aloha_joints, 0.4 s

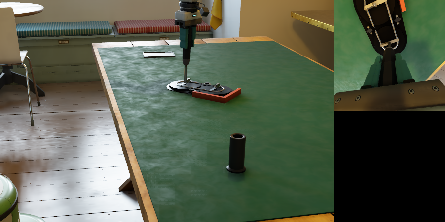R joints -74 72 112 107 114 78 13, 761 201 169, -2 2 -100, -81 -59 0, 28. Torso joints 575. Base. Camera 331 -1610 578, 18 92 -34, 98 -19 0
[-1.284, 1.258, 1.949, 1.874, 1.997, 1.353, 0.233, 0.29, 0.575, 0.000, 0.000, 0.000]

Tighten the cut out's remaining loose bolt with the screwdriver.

[-1.000, 1.272, 1.963, 1.735, 1.980, 1.566, 0.074, 0.00, 0.574, 0.000, 0.000, 0.000]
